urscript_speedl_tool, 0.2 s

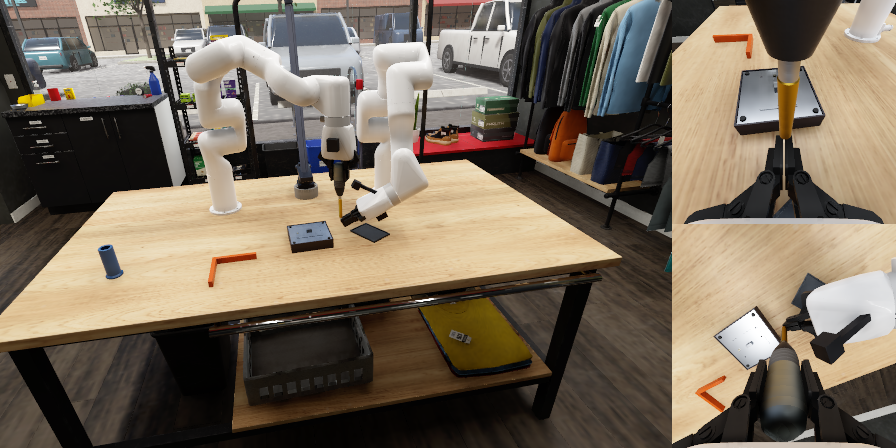R -5 404 1150, 0 100 -1, 94 0 -35, 36. L 21 565 1148, -87 48 -6, -8 0 100, 2. Camera 629, -2 45 89, 100 4 0

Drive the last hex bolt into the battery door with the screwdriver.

speedl(in_tool([0.000, -0.001, 0.000, 0.00, 0.01, -0.35]), a=5) # right
rq_move(255) # right
speedl(in_tool([0.000, 0.000, 0.000, 0.00, 0.00, 0.00]), a=5) # left
rq_move(255) # left
